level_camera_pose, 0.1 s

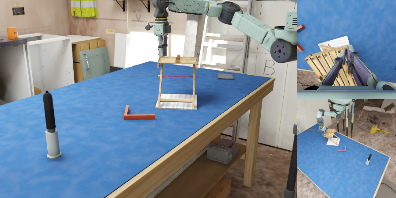R 65 303 1649, 3 100 -1, 41 0 91, 5. Base. Camera 529, 0 32 95, 100 1 0
R516576662503600499541500591005 B500500500

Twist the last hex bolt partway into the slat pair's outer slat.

R516576662503600499541500591000
